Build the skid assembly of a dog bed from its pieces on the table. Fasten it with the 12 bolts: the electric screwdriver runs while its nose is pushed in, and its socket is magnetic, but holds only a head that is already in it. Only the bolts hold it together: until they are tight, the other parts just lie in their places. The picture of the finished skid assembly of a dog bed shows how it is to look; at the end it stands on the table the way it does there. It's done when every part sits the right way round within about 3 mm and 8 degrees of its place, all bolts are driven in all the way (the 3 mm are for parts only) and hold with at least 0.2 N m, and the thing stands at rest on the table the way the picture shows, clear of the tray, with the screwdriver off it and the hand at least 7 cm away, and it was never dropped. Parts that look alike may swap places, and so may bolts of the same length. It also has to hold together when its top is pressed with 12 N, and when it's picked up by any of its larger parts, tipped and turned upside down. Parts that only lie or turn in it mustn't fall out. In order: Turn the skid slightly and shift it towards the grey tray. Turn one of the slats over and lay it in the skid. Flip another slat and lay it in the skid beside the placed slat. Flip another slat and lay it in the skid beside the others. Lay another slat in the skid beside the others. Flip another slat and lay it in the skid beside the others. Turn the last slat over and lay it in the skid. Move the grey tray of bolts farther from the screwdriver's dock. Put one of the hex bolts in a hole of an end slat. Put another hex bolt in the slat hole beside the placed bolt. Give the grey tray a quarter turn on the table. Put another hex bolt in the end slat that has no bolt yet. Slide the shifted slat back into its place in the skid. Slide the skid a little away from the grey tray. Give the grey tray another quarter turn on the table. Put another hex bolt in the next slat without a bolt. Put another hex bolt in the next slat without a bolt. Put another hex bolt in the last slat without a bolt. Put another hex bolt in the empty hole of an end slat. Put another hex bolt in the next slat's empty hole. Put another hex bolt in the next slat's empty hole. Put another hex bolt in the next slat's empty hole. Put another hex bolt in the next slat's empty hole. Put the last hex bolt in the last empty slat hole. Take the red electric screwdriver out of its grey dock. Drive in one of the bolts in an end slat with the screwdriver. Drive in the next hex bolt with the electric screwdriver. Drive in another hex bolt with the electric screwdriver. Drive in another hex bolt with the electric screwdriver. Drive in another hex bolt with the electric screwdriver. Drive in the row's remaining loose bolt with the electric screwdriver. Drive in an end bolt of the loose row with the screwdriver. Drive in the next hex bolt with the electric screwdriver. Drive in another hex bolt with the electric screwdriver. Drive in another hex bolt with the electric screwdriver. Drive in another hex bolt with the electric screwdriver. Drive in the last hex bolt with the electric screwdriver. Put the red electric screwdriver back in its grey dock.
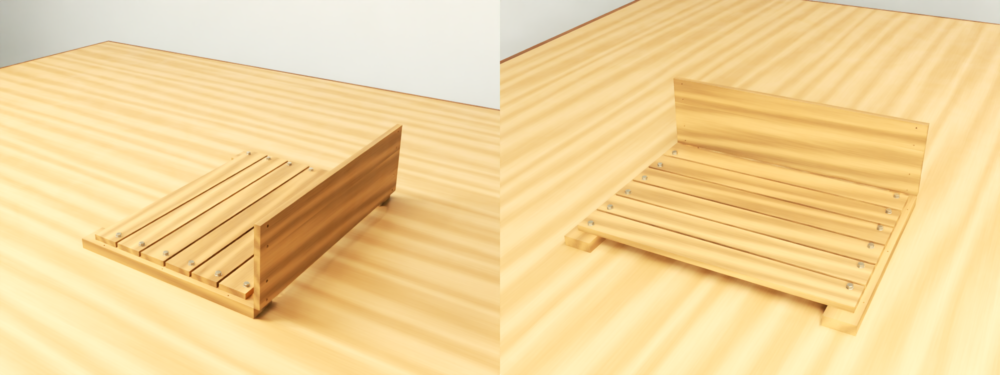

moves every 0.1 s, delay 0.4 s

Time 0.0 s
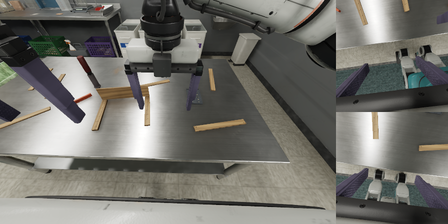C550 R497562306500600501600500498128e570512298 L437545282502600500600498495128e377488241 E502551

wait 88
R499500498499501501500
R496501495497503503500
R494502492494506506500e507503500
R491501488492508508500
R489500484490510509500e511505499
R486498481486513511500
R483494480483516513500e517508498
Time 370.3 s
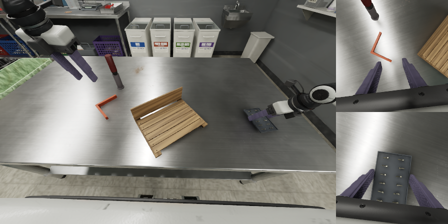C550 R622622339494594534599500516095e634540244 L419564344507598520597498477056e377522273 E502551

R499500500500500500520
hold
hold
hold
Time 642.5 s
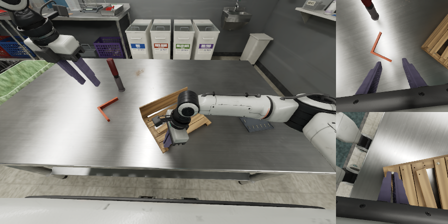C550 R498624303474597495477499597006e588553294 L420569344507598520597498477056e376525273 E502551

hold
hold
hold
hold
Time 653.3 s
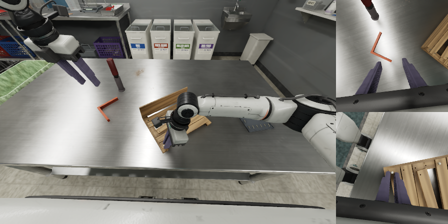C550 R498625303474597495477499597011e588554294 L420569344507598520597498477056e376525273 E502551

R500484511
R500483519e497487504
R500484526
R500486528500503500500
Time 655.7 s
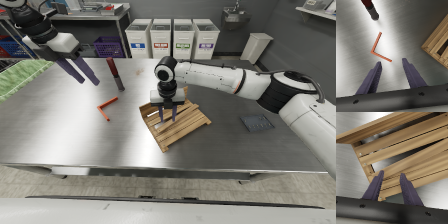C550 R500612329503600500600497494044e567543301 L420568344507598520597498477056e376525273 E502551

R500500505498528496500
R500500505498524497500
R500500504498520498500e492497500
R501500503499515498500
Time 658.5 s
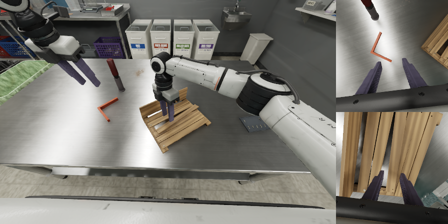C550 R499614334509599486561484422044e556544301 L420570344507598520597498477056e376525273 E502551

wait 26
R500501500
R501504500
R503508499
R505512499
R505515499500499500500
R504516499
R503515499
R502511499
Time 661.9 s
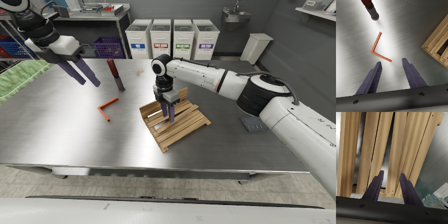C550 R500617334509599486561484422044e557546301 L420570344507598520597498477056e376525273 E502551

R501508499
R500505499
R500503500
hold
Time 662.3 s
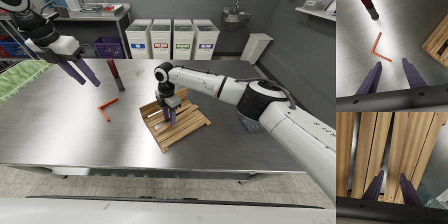C550 R502623333509599486562484423044e558549300 L420570344507598520597498477056e376525273 E502551

hold
hold
hold
hold
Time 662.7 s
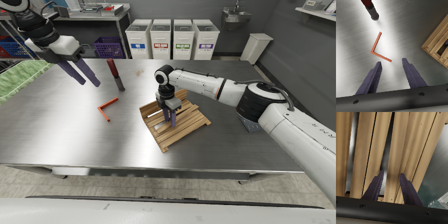C550 R502625333509599486562484423044e558550300 L420570344507598520597498477056e376525273 E502551

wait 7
R500500500500500500482
hold
hold
hold
hold
hold
R500500499500500500494
hold
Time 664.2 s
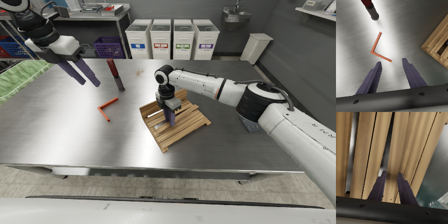C550 R502625333509599486562484423030e558550300 L420570344507598520597498477056e376525273 E502551

hold
hold
hold
hold
hold
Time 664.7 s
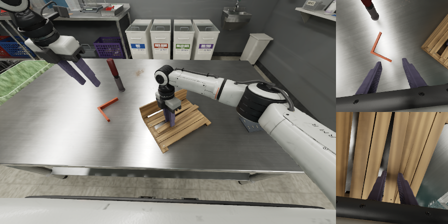C550 R502625333509599487562484423030e558550300 L420570344507598520597498477056e376525273 E502551

hold
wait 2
R501498501
R500496501
R498495501501501501500
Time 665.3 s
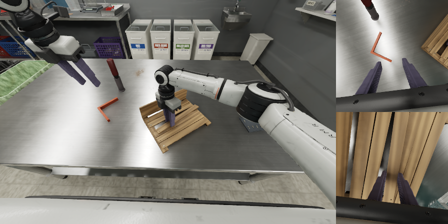C550 R502625333509599487562484423030e558550300 L420570344507598520597498477056e376525273 E502551

R496494501502502502500
R493495502504503502500
R490496502506504503500
R489498502507505504500
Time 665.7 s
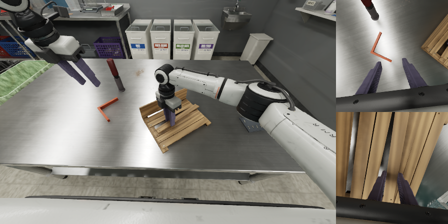C550 R502623333508599487561485423030e559550300 L420570344507598520597498477056e376525273 E502551

R490499502506505504500
R493500502504504503500
R495500501502502502500
R498500501501501501500
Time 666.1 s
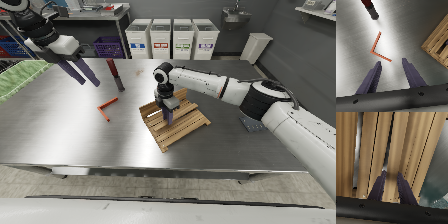C550 R498622334503600495557494418030e561549300 L420570344507598520597498477056e376525273 E502551

hold
R500500500
hold
hold
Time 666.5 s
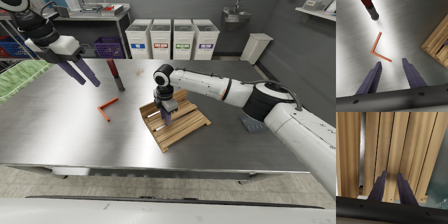C550 R495622335500600499554499416030e562550300 L420570344507598520597498477056e376525273 E502551

hold
hold
hold
hold
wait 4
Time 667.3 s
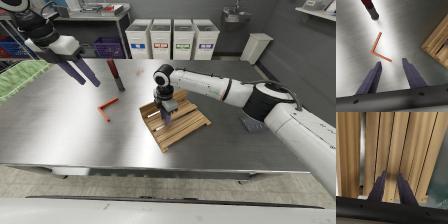C550 R495622335500600499554499416030e562550300 L420570344507598520597498477056e376525273 E502551

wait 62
R500501500501500499500
R500503500
R500506500501499500500e502499501
R501507500
R501505500501500500500
R500504500
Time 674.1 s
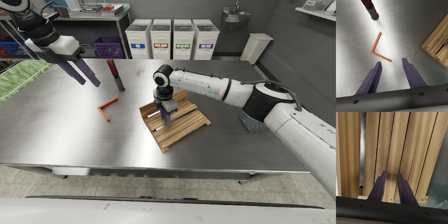C550 R495622335501600500554499416030e562550300 L420570344507598520597498477056e376525273 E502551

hold
hold
hold
hold
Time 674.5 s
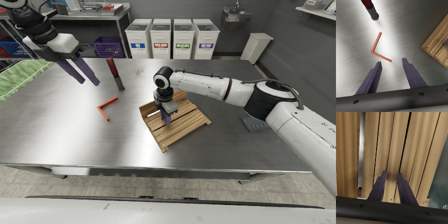C550 R495624335501600501554501416030e563549300 L420569344507598520597498477056e376525273 E502551

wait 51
R500501500
hold
R500502500
hold
hold
hold
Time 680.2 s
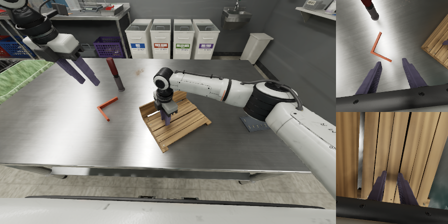C550 R496624335501600501554501416030e563550300 L420569344507598520597498477056e376525273 E502551

hold
hold
hold
hold
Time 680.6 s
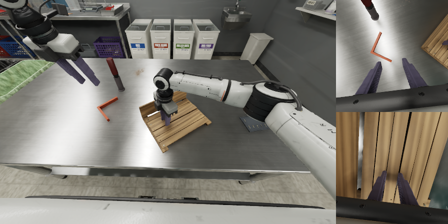C550 R495624335501600501554501416030e563550300 L420569344507598520597498477056e376525273 E502551

hold
hold
hold
hold
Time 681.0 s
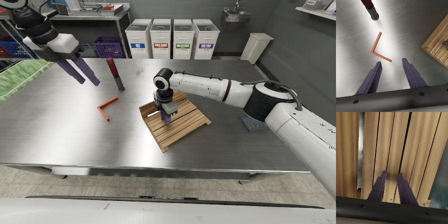C550 R495624335501600501554501416030e563550300 L420569344507598520597498477056e376525273 E502551

hold
hold
hold
hold
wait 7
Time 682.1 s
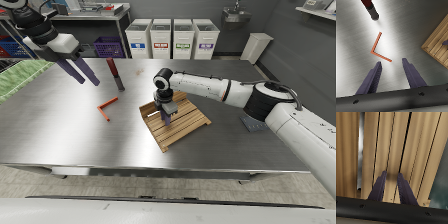C550 R495624335501600501554501416030e563550300 L420569344507598520597498477056e376525273 E502551

hold
hold
hold
hold
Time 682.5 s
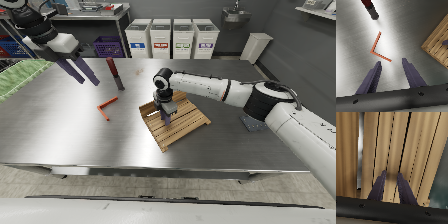C550 R495624335501600501554501416030e563550300 L420569344507598520597498477056e376525273 E502551

hold
hold
hold
hold
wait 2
